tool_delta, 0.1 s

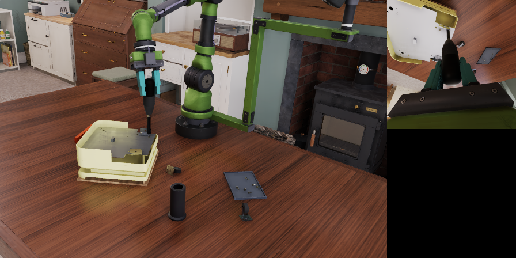R -119 363 1117, 15 93 -32, 91 0 41, 37. Camera 1362, 2 40 92, 100 -5 0

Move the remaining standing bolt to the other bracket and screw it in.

R501500503500500500464
